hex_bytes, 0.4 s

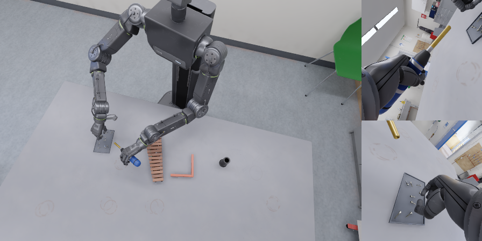R -408 1088 370, 0 100 0, -42 0 -91, 4, tips 15 27 91, 15 51 91, 5 36 62, -8 34 55, -17 32 50. L -233 1014 204, -25 76 -61, 84 48 25, 0, tips 14 -47 100, 18 -60 104, 4 -34 102, -10 -52 102, -23 -54 92. Base. Camera 1137, 5 92 40, 100 -5 0

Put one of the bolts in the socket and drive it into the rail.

7F1803807800800800F3580080080080080080080080080080080080080080080080C7F5804800800800FFF8008008008008008008008008008008008008008008007FF804801
